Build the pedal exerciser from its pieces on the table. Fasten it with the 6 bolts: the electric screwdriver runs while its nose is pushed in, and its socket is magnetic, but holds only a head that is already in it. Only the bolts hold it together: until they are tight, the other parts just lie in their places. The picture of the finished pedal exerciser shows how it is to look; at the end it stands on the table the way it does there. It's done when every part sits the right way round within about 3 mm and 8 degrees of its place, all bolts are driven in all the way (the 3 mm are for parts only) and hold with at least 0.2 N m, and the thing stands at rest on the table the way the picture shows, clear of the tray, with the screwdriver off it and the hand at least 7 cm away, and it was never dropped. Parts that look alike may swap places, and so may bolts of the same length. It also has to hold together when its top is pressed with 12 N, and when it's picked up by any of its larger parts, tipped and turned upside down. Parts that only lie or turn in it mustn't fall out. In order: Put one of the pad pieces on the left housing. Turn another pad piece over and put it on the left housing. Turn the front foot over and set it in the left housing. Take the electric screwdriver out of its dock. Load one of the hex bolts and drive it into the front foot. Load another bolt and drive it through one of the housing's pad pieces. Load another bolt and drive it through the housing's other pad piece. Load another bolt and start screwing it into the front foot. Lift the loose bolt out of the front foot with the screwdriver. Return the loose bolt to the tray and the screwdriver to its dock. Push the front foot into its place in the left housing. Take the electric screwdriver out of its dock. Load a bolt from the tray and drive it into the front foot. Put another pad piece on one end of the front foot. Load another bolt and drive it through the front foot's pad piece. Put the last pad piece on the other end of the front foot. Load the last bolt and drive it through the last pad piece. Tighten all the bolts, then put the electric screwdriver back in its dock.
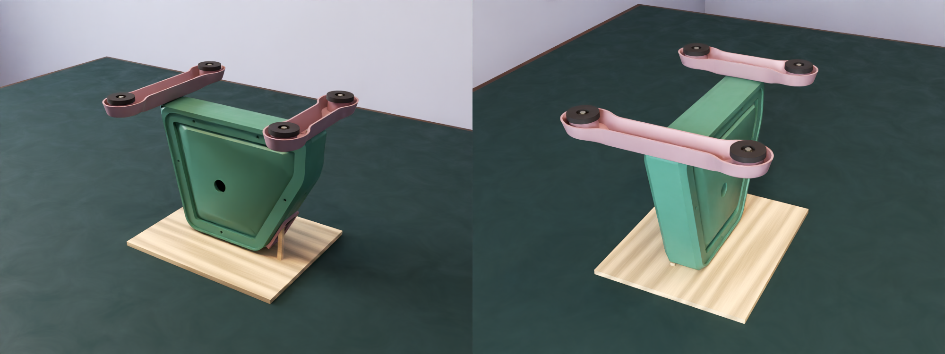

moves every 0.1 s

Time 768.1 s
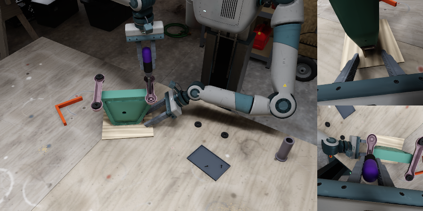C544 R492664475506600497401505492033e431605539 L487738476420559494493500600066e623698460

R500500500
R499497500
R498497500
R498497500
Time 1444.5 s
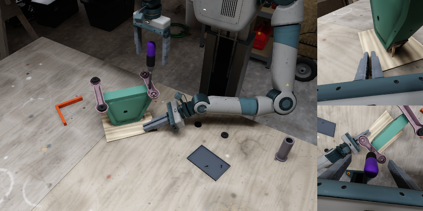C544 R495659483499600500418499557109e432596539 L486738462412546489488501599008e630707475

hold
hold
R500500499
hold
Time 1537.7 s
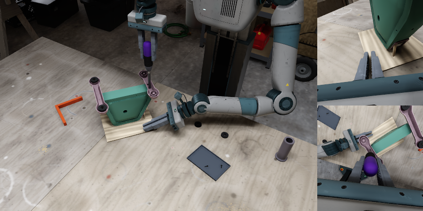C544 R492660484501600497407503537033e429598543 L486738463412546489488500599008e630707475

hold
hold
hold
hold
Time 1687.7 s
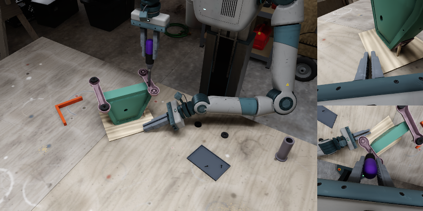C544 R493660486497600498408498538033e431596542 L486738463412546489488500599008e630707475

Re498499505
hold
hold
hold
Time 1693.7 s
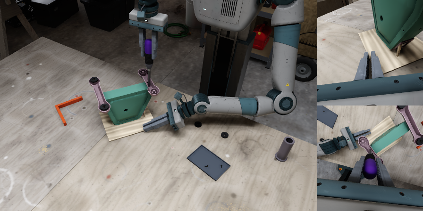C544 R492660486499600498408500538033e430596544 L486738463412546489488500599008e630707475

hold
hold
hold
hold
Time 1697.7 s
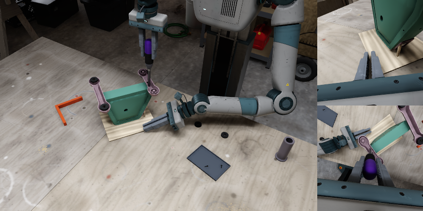C544 R492660486500600500408500538033e430596543 L486738463412546489488500599008e630707475

hold
hold
hold
hold
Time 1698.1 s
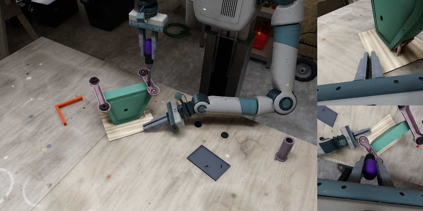C544 R492660487500600500408500538033e430596543 L486738463412546489488500599008e630707475

hold
hold
hold
hold
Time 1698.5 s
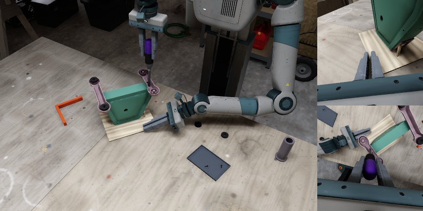C544 R492660486500600500408500538033e430596543 L486738463412546489488500599008e630707475

hold
hold
hold
hold
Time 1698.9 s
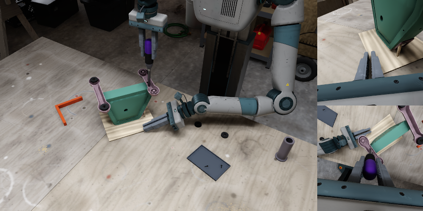C544 R492660486500600500408500538033e430596543 L486738463412546489488500599008e630707475

hold
hold
hold
hold
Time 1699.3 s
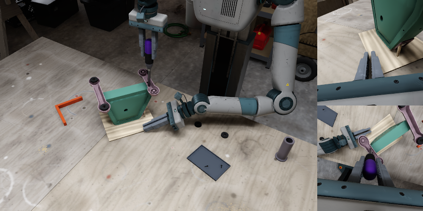C544 R492660486500600500408500538033e430596543 L486738463412546489488500599008e630707475

hold
hold
hold
hold
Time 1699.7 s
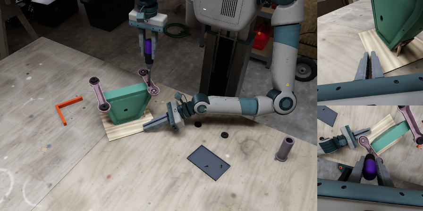C544 R492660487500600500408500538032e430596543 L486738463412546489488500599008e630707475

hold
hold
hold
hold
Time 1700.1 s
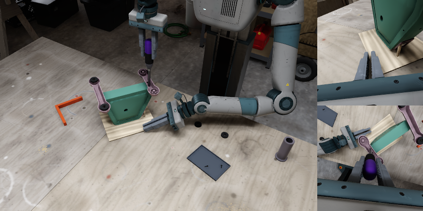C544 R492660486500600500408500538033e430596543 L486738463412546489488500599008e630707475

hold
hold
hold
hold
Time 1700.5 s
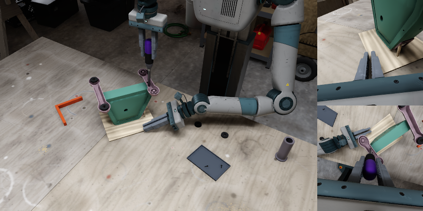C544 R492660486500600501408500538033e430596543 L486738463412546489488500599008e630707475

hold
hold
hold
hold
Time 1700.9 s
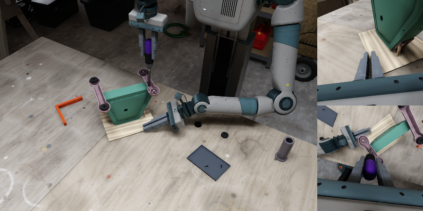C544 R492660486500600500408500538033e430596543 L486738463412546489488500599008e630707475

hold
hold
hold
hold
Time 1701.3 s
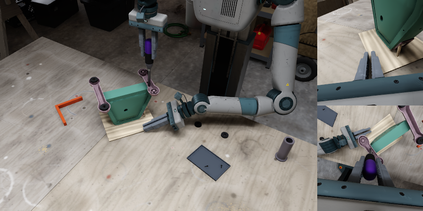C544 R492660486500600500408500538033e430596543 L486738463412546489488500599008e630707475

hold
hold
hold
hold
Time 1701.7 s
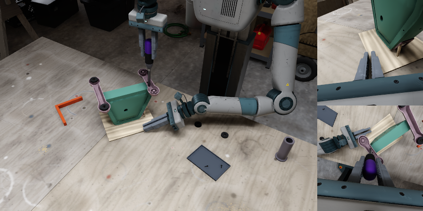C544 R492660486500600501408500538033e430596543 L486738463412546489488500599008e630707475

hold
hold
hold
hold
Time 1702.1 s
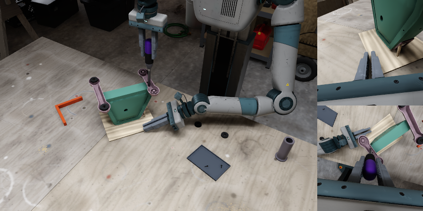C544 R492660486500600501408500538033e430596543 L486738463412546489488500599008e630707475

hold
hold
hold
hold
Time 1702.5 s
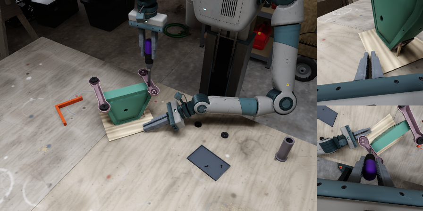C544 R492660486500600501408500538033e430596543 L486738463412546489488500599008e630707475

hold
hold
hold
hold
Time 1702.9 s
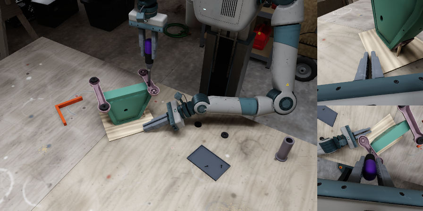C544 R492660486500600501408500538033e430596543 L486738463412546489488500599008e630707475

hold
hold
hold
hold
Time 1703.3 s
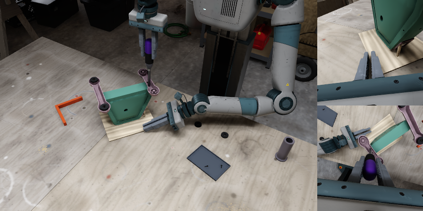C544 R492660486500600500408500538033e430596543 L486738463412546489488500599008e630707475

hold
hold
hold
hold
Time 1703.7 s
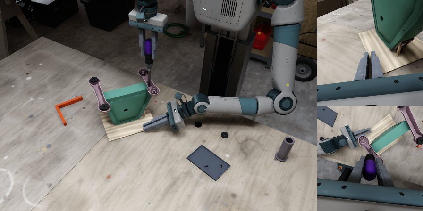C544 R492660486500600500408500538033e430596543 L486738463412546489488500599008e630707475

hold
hold
hold
R499502501499500500500
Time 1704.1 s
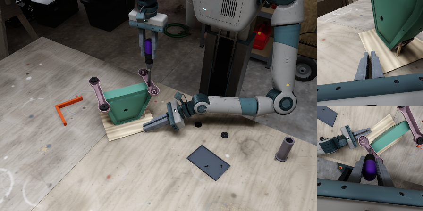C544 R492660486500600500408500538033e430596543 L486738463412546489488500599008e630707475

R499501501
hold
hold
hold
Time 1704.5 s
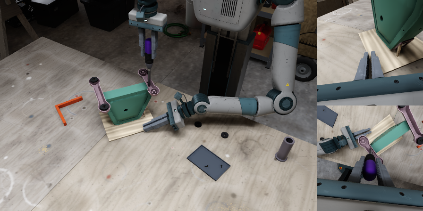C544 R492660487500600499408500538033e430596544 L486738463412546489488500599008e630707475

hold
hold
hold
hold
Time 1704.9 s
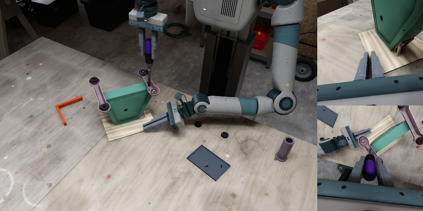C544 R492660487500600499408500538033e430596544 L486738463412546489488500599008e630707475

hold
hold
hold
hold
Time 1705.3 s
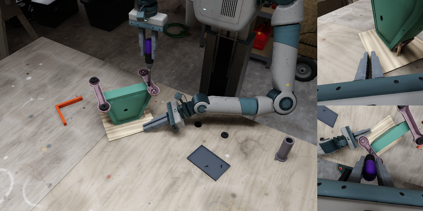C544 R492660487500600499408500538033e430596544 L486738463412546489488500599008e630707475

hold
hold
hold
hold
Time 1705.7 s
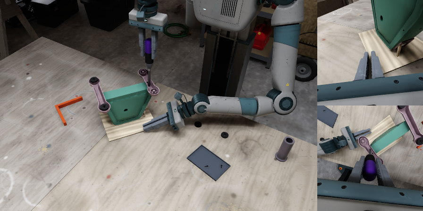C544 R492660487500600499408500538033e430596544 L486738463412546489488500599008e630707475

R500502500
R500501501
hold
hold
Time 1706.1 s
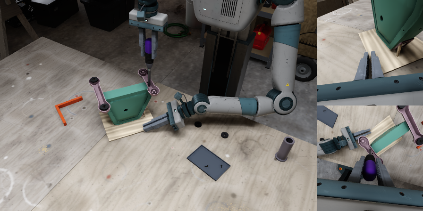C544 R492660487499600498408500538033e430596544 L486738463412546489488500599008e630707475

hold
hold
hold
hold
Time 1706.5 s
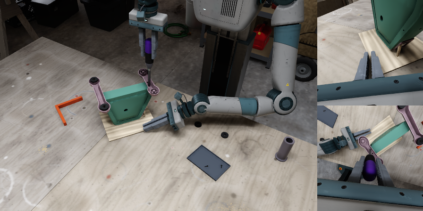C544 R492660487499600498408500538033e430596544 L486738463412546489488500599008e630707475

hold
hold
hold
hold
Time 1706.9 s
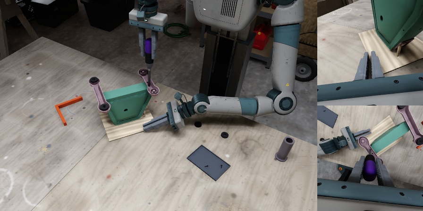C544 R492660487499600498408500538033e429596544 L486738463412546489488500599008e630707475

L506531501
L506529501
L506527501
L507525501
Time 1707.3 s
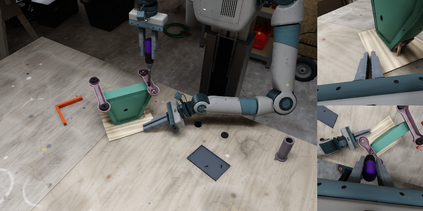C544 R492660487499600498408500538033e429596544 L486738463412546489488500599008e630707475

L507523501
L506520501
L506518501
L504515501
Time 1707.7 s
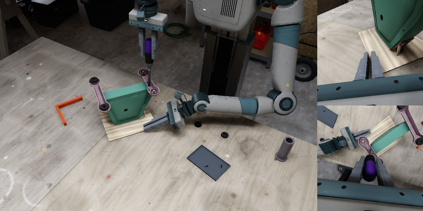C544 R492660486499600498408500538033e429596544 L487738463413548489488500599008e630707474

L503513501
L502511500
L502508500
L502506501
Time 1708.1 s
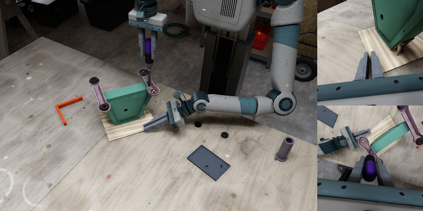C544 R492660486500600498408500538033e429596544 L487738463414550489488500599008e630706474

L501503501
L500500502
L499497502
L499493501
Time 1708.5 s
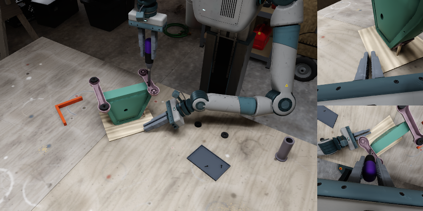C544 R492660486500600498408500538033e429595544 L487738463416553489488500599008e629706473

L499489501
L502486502
R501500501 L506488505500499500500
L512490509500497500500
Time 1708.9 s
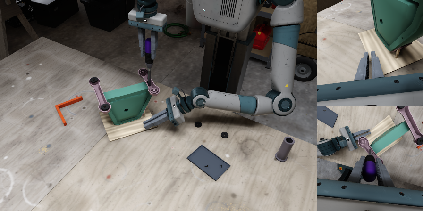C544 R492660486500600499408500538033e429595544 L487734463416553489487500599008e629706473

L517493514500495501500e512515528
L522495518500494501500e513529558
L524497520500494501500e508539590
L526498519499493501500e501541615
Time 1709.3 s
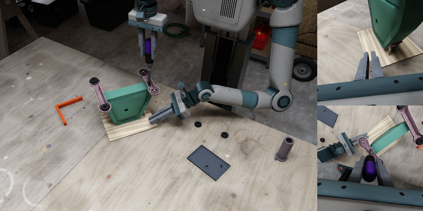C544 R492660486500600499408500538033e429595544 L493732468416552485483500598008e632713487

L528499518499493501500e493533628
L529500517499492501500e487522629
L529501516499492501500e482511621
L525501514499493501500e481502603
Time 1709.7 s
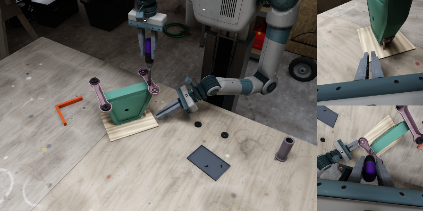C544 R492660487500600499408501538033e429596544 L502731474417551478475500597008e630721525

L520500511499494501500e483497578
L513499508e487495552
hold
L504500502
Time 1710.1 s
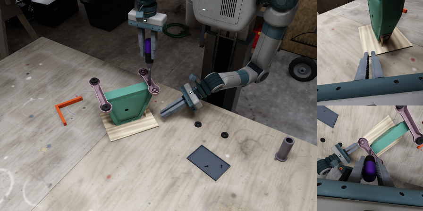C544 R492660486500600498408501538033e429596544 L506731477417550475471501596008e626721545

L502500500500499500500
hold
hold
hold
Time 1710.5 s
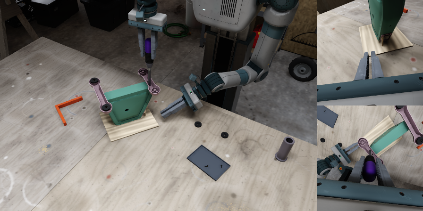C544 R492660486500600498408501538033e429596544 L506731477417550474470501596008e625720546

hold
hold
hold
R501500502
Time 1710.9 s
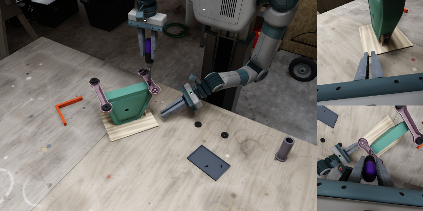C544 R492660486500600498408501538033e429596544 L506731477417550474470501595008e625720546

R503500505
R505501509502500501540
R506501509502500500540 L501499501
R505501507502500500540
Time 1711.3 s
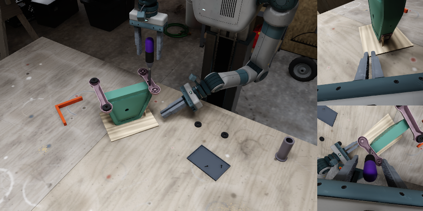C544 R493660488500600499408500538081e429596544 L506731477417550474470501595008e625720546

R503499503501500500539
hold
hold
hold
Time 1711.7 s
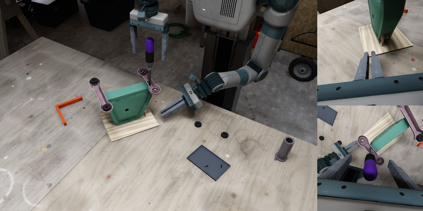C544 R493660489500600500408500538110e429595544 L506731477417550474470501596008e625720546

R502499501
hold
hold
hold
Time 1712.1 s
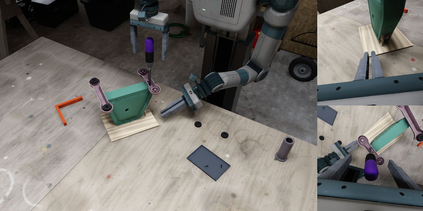C544 R493660489500600500408500538110e430595544 L506731477417550474470501596008e625720546

hold
hold
hold
hold
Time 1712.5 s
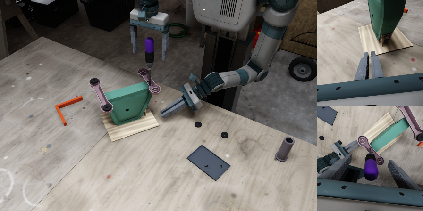C544 R493660489500600500408500538110e430595544 L506731477417550474470501596008e625720546

hold
hold
hold
hold
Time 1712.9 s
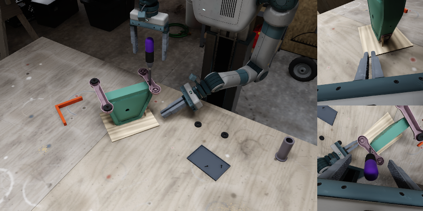C544 R493660489500600500408500538110e430595544 L506731477417550474470501596008e625720546

hold
hold
hold
hold
